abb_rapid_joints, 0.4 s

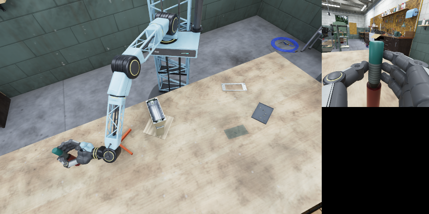R joints 13 81 9 52 -113 79 -136, 975 -415 167, 20 -98 0, -98 -20 -1, 26, tips 0 -26 175, 30 24 178, 0 23 178, -30 23 178. Torso joints 526. Base. Camera 1110 251 970, -53 -20 -82, -21 97 -10
MoveAbsJ [13.4,81.0,8.9,51.6,-112.7,78.5,-136.5], vmax, fine, tool0;
g_MoveTo 25.7;
Set_thumb [0.0,-25.6,174.8];
Set_index [30.3,23.6,177.8];
Set_middle [0.0,23.4,177.6];
Set_ring [-30.3,23.0,177.8];
Set_torso [525.8];
Set_base [0.0,0.0,0.0];

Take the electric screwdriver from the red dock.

MoveAbsJ [13.2,77.2,8.3,54.7,-111.7,78.3,-137.1], vmax, fine, tool0;
g_MoveTo 10.7;
Set_thumb [0.0,-3.6,166.7];
Set_index [30.3,10.1,173.6];
Set_middle [0.0,11.0,174.2];
Set_ring [-30.3,10.4,173.4];
